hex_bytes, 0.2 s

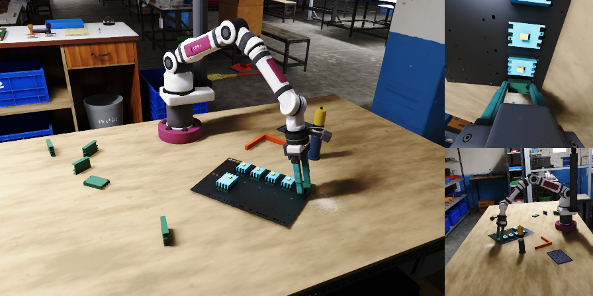R 255 590 886, 22 97 -14, 51 0 86, 47. Camera 621, 1 47 88, 100 -2 0

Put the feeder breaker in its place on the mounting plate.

80C809827800800800887
